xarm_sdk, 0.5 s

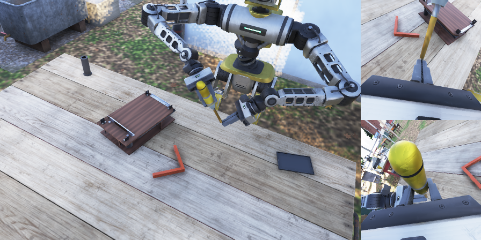R 500 -30 258, 51 71 -49, 51 -71 -49, 33. L 456 39 137, 37 -64 -67, -87 -50 0, 2. Base. Camera 1273 182 921, -66 -28 -70, -44 90 6
right.set_servo_cartesian([500.0, -30.5, 257.6, -134.7, -46.2, -0.4])
right.set_gripper_position(256)
left.set_servo_cartesian([455.7, 39.1, 137.0, -179.8, -47.9, -60.2])
left.set_gripper_position(13)
base.move(0.0, 0.0, 0.0)

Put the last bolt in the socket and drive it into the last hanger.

right.set_servo_cartesian([499.6, -30.4, 257.6, -134.7, -46.2, -0.4])
right.set_gripper_position(183)
left.set_servo_cartesian([458.5, 34.4, 146.0, -179.8, -48.1, -60.2])
left.set_gripper_position(0)
